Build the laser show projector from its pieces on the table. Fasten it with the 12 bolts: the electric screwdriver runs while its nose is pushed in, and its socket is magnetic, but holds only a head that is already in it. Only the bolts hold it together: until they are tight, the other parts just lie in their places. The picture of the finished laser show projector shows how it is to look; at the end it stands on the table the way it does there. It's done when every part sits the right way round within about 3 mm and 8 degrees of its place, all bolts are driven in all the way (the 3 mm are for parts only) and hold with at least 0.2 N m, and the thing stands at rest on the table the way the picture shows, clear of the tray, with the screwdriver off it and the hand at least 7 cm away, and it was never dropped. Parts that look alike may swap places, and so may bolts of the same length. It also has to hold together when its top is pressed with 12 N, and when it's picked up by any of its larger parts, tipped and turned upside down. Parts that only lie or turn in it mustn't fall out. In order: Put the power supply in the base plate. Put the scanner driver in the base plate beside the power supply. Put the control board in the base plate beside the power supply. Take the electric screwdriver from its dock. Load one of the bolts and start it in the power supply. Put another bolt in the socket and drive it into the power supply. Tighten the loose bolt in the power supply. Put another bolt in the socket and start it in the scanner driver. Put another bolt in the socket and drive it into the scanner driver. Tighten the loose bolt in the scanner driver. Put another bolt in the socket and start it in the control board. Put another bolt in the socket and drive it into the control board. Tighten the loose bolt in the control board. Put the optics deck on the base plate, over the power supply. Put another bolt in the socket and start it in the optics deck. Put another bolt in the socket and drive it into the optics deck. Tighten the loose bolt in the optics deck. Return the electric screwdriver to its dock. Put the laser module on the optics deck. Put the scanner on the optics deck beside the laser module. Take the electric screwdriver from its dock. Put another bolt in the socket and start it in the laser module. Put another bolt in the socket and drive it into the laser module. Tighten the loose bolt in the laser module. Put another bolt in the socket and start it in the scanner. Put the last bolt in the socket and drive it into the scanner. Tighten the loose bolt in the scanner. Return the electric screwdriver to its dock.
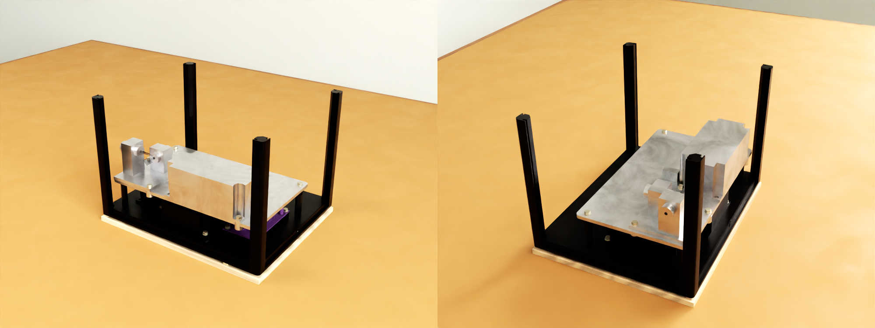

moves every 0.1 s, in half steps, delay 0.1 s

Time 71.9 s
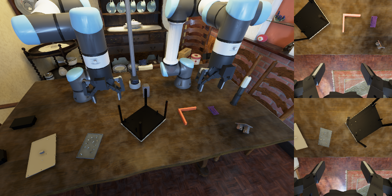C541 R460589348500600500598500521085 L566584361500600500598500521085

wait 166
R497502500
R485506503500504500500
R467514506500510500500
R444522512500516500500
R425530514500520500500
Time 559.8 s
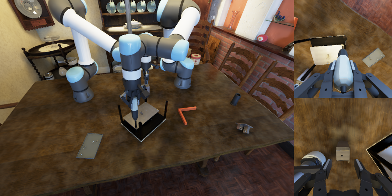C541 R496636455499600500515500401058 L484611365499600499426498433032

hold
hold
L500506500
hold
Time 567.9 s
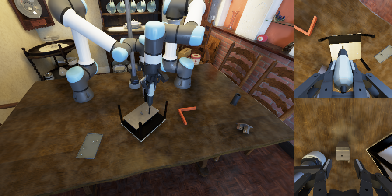C541 R496636455500600500515500401058 L508605390495600499426496433032

L556500558
L540508543
L522512523
L511510509
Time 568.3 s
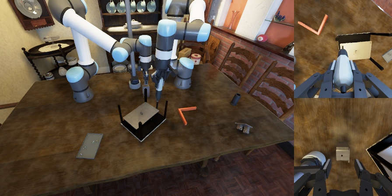C541 R496636455499600500515500401058 L518606400496600499426496433032

hold
hold
L498498499
hold
L500498500
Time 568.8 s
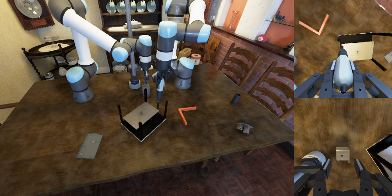C541 R496636455499600500515500401058 L518607400496600499426496433032

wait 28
L500500500
L500506500
L498510499
L497510500
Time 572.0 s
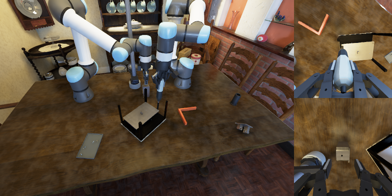C541 R496636455499600500515500401058 L518609400496600499426496433032

L499508502
L502506501
L500508500
L500512500
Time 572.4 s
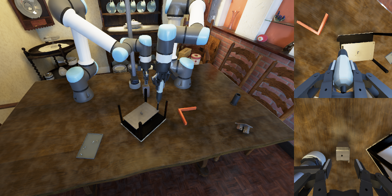C541 R496636455499600500515500401058 L518610400496600499426496433032

L500512500
L501510498
L501510498499500502500
hold
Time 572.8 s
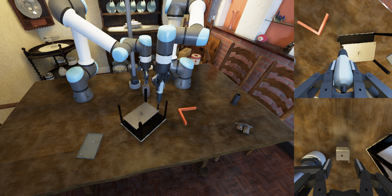C541 R496636455499600500515500401058 L518611399496600499426497433032

L499512502
hold
hold
hold
